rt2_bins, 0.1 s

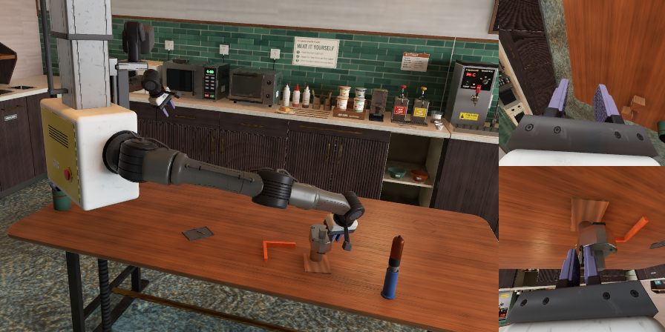R 646 -491 166, 24 42 -88, -88 47 -2, 11. L 527 403 454, 56 15 -82, -79 -21 -58, 43. Base. Camera -492 -1245 867, 65 69 -33, 74 -67 6

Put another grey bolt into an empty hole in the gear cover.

0 128 128 127 128 128 128 234 128 128 128 128 128 128 139 128 128 128
